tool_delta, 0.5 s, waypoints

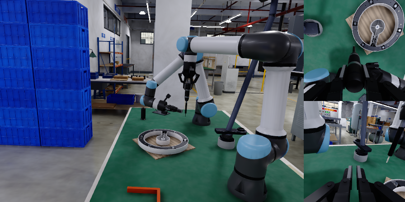R 202 376 1334, 90 14 -41, -40 -13 -91, 8. L 231 181 1222, -1 100 1, -100 -1 1, 29. Camera 542, 1 23 97, 100 -3 0

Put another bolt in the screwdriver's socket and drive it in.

R474359410540457461501 L619611547500500500471
